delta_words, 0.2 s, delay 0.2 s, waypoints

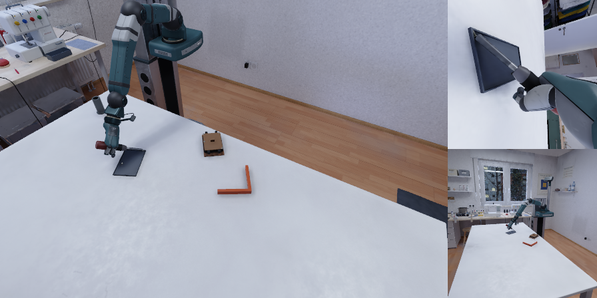R -485 750 699, -50 85 -17, 33 1 -94, 0, tips 35 65 102, 20 40 65, 5 40 64. Base. Camera 780, 1 71 70, 100 -2 0

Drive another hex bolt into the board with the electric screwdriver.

R right 6 near 12 tipaway 5 ccw 5 tipleft 3t500501500i502509493m500506497 B501500500
